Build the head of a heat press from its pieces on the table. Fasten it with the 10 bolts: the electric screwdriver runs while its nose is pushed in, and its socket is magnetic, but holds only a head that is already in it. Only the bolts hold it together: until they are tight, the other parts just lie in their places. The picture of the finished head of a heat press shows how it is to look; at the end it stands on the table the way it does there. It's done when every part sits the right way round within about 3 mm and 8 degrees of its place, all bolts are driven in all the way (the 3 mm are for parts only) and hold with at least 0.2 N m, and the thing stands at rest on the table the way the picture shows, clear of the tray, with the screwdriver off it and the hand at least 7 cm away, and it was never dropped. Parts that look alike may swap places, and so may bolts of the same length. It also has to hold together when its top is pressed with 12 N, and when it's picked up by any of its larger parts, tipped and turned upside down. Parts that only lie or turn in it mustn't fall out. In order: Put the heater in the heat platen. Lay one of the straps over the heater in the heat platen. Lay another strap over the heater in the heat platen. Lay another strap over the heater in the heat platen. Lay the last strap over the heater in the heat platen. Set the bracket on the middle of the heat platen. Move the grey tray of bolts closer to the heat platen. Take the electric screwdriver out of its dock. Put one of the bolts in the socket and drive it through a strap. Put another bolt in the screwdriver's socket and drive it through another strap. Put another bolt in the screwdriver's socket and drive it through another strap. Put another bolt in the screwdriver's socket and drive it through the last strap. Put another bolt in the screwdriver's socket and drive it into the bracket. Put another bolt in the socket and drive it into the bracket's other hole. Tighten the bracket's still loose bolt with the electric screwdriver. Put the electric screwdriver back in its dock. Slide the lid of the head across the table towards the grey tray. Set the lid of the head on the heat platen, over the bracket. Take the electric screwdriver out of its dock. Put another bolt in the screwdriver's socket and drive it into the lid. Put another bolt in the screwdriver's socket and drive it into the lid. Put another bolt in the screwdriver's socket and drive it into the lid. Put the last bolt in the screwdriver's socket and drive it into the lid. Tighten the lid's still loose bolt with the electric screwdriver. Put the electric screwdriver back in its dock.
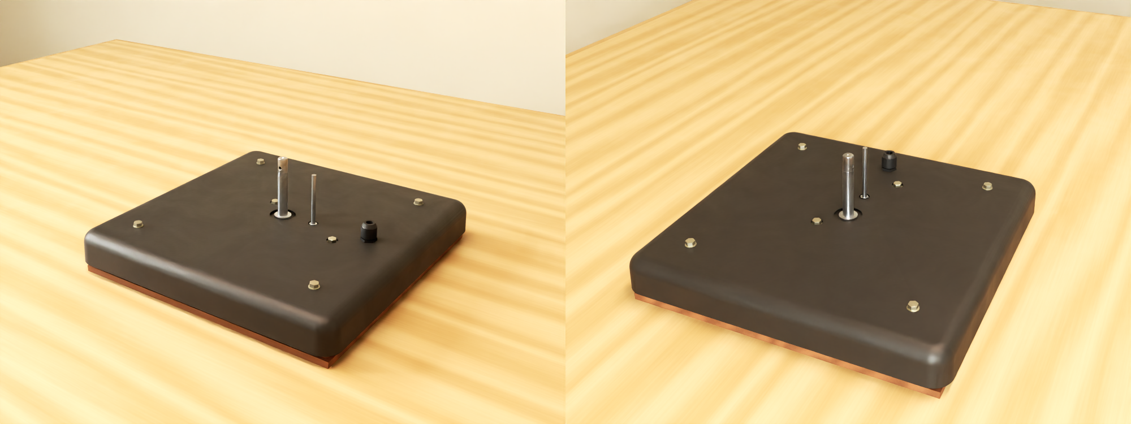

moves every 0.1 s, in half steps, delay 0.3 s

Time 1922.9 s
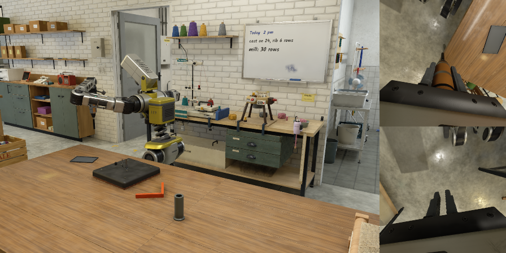C513 R401631878500600500454500411014e469587900 L329601781500600500470500405035e328564712

R480500492500494500500 L498498479500494500500 B492500505
R482500491500496500500 L501498479500494500500 B484500510
R485498492500496500500 L503496480 B475500514
R487498491500496500500 L502496481500496500500 B467500519
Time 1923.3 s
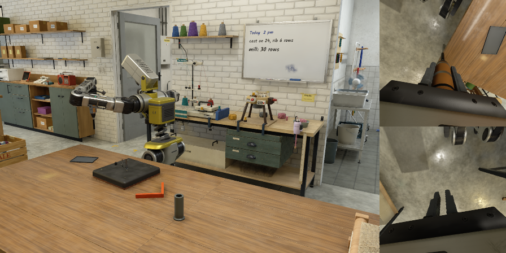C513 R399631877500600500456500410014e466588900 L329601779500600500472500404035e328565709

R487500491501496502500 L500498482500496500500 B460499523
R488500493501496502500 L501498484500496500500 B454499527
R489500494500496500500 L502496486500496500500 B448499531
R488498492500496500500 L503496486 B443498534
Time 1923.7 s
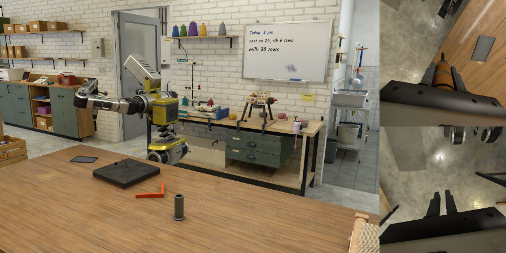C513 R399631867501600500463500407014e465589895 L337601764500600500480500402035e341566695

R491498493 L503498486500498500500 B439498536
R494500494500498500500 L503498490500496500500 B436498538
R494500496500498500500 L502496493 B433497539
R494500495 L500496494 B431497540
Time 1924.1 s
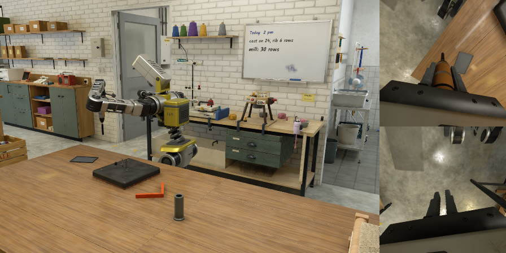C513 R407631849500600500475500403014e469589884 L358601739500600500492500400035e369567671

L501496496 B431497541
R499500496500498500500 L501498496 B432498541
B434498540
R500500502 L500498502 B436498538
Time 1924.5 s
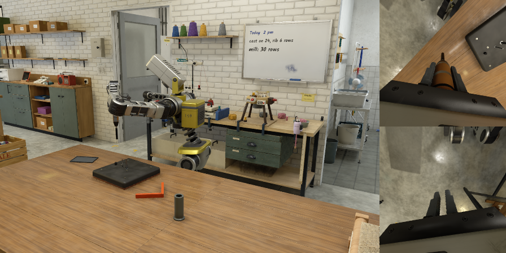C513 R422631828500600500488500401014e478590870 L388601712501600500505500400035e409567646

R503500506 L499498506 B439498536
R505500508498502500500 L497498510 B443498533
R505500508 L495498510500502500500 B448498530
R504500508500504500500 L494498510e496490506 B454499527
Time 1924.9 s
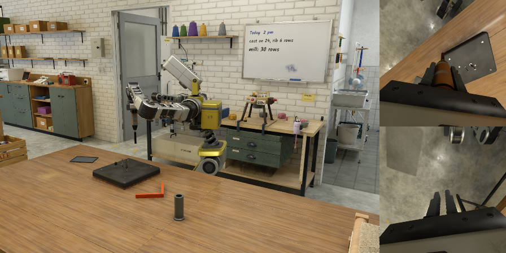C513 R441631809500600501502501400014e491590858 L422601690500600500518500402035e451567627

R506500510e510492508 L494498510500502500500 B461499524
R506500510500502500500 L494498510500504500500 B468499520
R508502512500504500500 L494498514500504500500 B475500515
R510502514500504500500 L492498516500504500500 B483500510
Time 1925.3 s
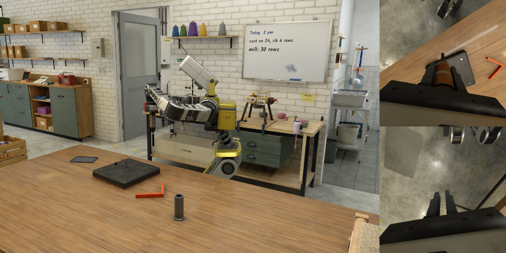C513 R458631798500600500509500400014e504590852 L449601678500600500526500403035e483566618

R507500514500504500500 L491500514500504500500 B491500505
R507500512500504500500 L491500514 B500500504
R502502504 L496498506 B511500513
R491502489500496500500 L505498490500498500500 B523501527
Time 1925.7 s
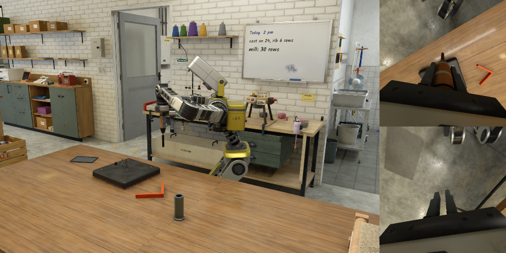C513 R469631795500600500512500401014e513588850 L462601675500600500528500404035e498565615

R480502475500492498500 L514500473500492500500 B534502541
R477500468500490498500 L519500466500490500500 B543502553
R480500467500490500500 L522498470500490498500 B549502562
R482500473500490500500 L522498477500490498500 B554503568
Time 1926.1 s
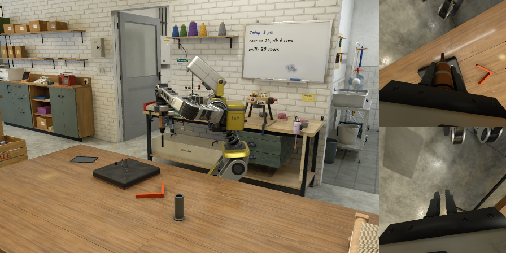C513 R465631794499600500513500401014e504588849 L461601674500600500530500405035e498565614

R489500477500492500500 L518498482500492500500 B557504571
R494500484 L512500489 B558504571
R498500493 L506498496 B555504568
R501500503 L499498502 B550503562
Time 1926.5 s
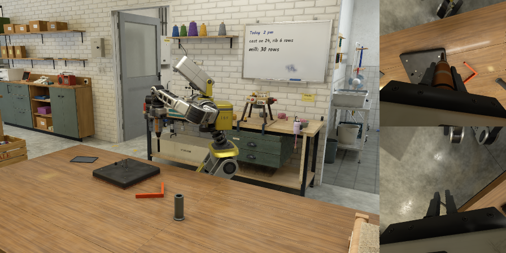C513 R427631766500600500540500409014e456589831 L457601649500600500556500417035e506568602

R504498511499502502500 L491498505500502500500 B543502553
R505498521499506502500 L483498511500506500500 B534502542
R505500531500508500500 L475496515500508500500 B524501530
R506500536500510500500 L471496517499510502500 B512500516
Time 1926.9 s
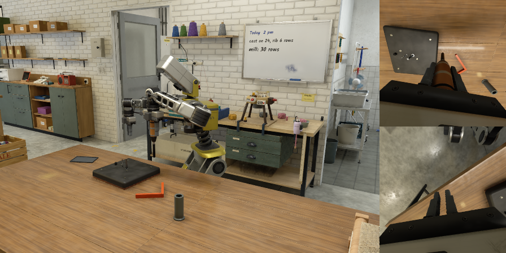C513 R397631735500600500560500420014e411589805 L452601628500600500573500431035e512568593

R506498542500510500500 L465496520499512502500
R507498540500510500500 L470496521500510500500
R505500529500508500500 L478498514500506500500
L487498506500504500500e489490502
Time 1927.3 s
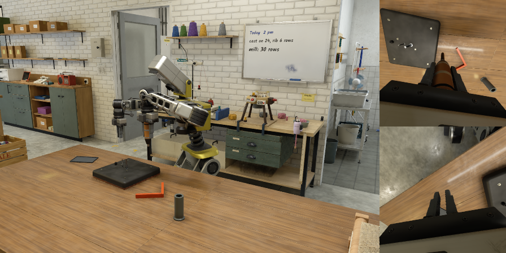C513 R386631725500600500563500422014e396589796 L446601621500600500576500434035e508567589

R501500503
hold
R501500503 L500500500
hold
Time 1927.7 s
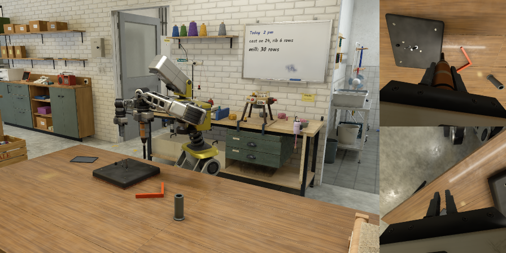C513 R388631732500600500559500419014e399588802 L441601624500600500572500430035e502565590

hold
hold
hold
hold
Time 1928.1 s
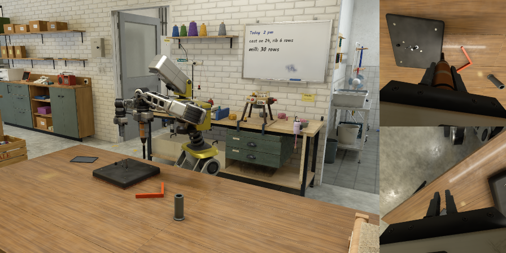C513 R388631732500600500559500419014e399588802 L441601624500600500571500430035e502565590

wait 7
E502499
E519495
E548488
E577480
E592476
E586478
E559485
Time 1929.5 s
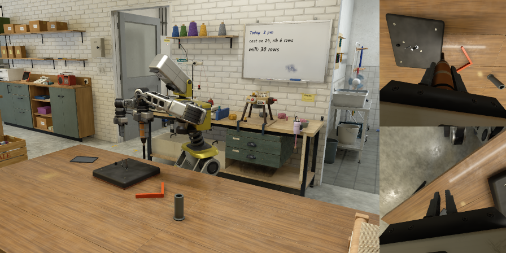C513 R388631732500600500559500419014e399588802 L441601624500600500571500430035e502565590

hold
hold
hold
hold
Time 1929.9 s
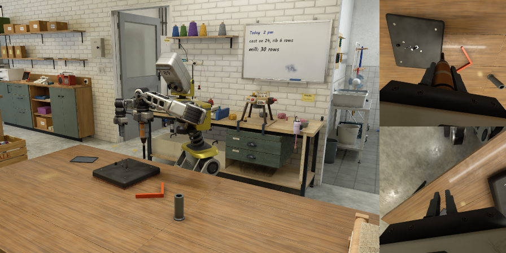C513 R388631732500600500559500419014e399588802 L441601624500600500571500430035e502565590

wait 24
L502498492
L505498476
L509496454
L514494430
